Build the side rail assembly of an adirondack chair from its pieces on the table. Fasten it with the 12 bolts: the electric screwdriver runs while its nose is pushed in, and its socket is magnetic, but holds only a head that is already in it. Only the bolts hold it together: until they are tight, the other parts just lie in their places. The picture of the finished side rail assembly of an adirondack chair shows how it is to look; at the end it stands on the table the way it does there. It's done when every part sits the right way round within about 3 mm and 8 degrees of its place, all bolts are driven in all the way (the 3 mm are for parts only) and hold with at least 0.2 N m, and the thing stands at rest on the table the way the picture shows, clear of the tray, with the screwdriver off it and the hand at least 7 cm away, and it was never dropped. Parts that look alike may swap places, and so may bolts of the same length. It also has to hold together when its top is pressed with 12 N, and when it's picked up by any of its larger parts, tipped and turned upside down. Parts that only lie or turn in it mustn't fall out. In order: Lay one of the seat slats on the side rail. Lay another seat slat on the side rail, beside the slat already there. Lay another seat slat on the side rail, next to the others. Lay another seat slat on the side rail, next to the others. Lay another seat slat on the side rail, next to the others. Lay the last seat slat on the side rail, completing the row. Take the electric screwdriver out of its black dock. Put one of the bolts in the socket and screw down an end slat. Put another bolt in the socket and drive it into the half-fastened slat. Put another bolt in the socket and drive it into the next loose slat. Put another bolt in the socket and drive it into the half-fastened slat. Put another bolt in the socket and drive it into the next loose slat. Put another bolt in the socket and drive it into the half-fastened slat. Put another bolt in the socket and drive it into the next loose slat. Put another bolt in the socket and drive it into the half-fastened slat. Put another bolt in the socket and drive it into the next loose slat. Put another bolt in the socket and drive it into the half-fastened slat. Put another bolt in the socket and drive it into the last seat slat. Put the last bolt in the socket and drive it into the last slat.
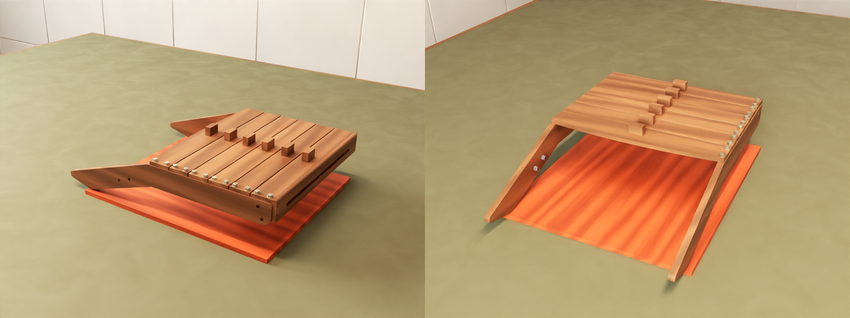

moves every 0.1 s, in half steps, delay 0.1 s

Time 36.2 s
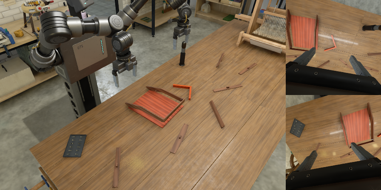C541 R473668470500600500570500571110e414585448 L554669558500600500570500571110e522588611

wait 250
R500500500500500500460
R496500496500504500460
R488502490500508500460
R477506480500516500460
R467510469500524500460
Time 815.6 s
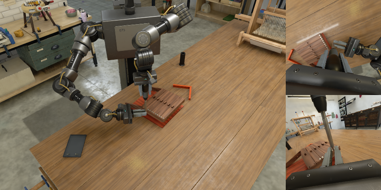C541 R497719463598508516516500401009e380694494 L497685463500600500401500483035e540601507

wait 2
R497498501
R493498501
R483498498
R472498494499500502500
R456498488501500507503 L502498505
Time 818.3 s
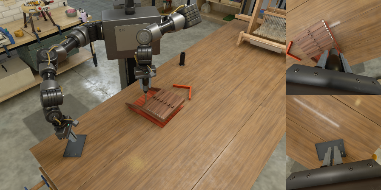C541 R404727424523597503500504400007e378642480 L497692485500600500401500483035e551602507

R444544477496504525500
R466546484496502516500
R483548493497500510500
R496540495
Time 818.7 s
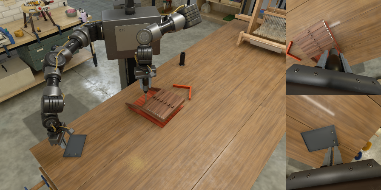C541 R390735419503600501496501400007e385646478 L497692485500600500401500483035e551602507

R500532500
R500518500
R500508500
R500502500
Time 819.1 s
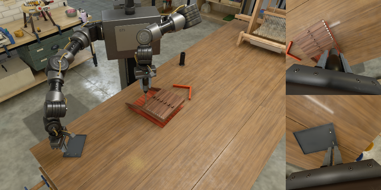C541 R389741418501600500497500400007e387651477 L497692485500600500401500483035e552602507

hold
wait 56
R500502500 L502500501
R500508500 L502504501
R499518502 L501510498
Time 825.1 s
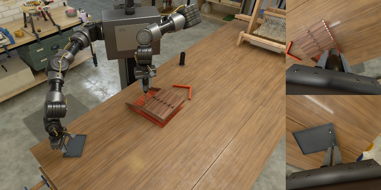C541 R389741418501600500497500400007e388651477 L497692485500600500401500483035e552602507

R499526502 L500516496
R499532502 L500518496
R499530502 L502516496
R499524502 L501510498
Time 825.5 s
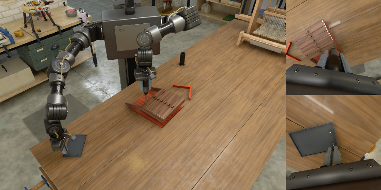C541 R389746418501600500497500400007e389654477 L498695484500600500401500483035e551604506

R499516502 L500508500
R502512501 L499506502
R500508500 L499506502
L500504500
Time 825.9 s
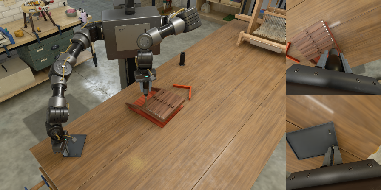C541 R389750418501600500497500400007e390657477 L498697484500600500401500483035e551605505

L500502500
L500502500
hold
hold
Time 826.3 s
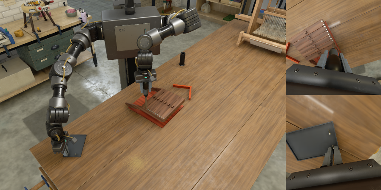C541 R389750418501600500497500400007e390658477 L498698484500600500401500483035e551606505

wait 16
R500500500500500500497
hold
L500500500
L500504500
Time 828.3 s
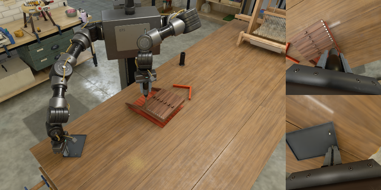C541 R389750418501600500497500400002e390658477 L498698484500600500401500483035e551606505

R500500500500500500497
L499504502
L499504502
hold
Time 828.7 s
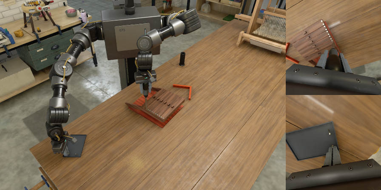C541 R389750418501600500497500400002e390658477 L498699484500600500401500483035e551607505

hold
hold
hold
hold
hold
hold
hold
hold
hold
hold
L500500500
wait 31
L500498500
L500496500
L500494500
hold
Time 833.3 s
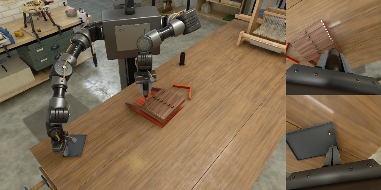C541 R389750418501600500497500400002e390658477 L498699484500600500401500483035e551607505

L500498500
L500502500
L500504500
hold
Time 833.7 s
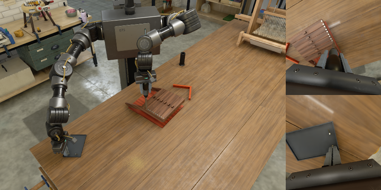C541 R389750418501600500497500400002e390658477 L498699483500600500401500483035e551607505

hold
hold
hold
hold
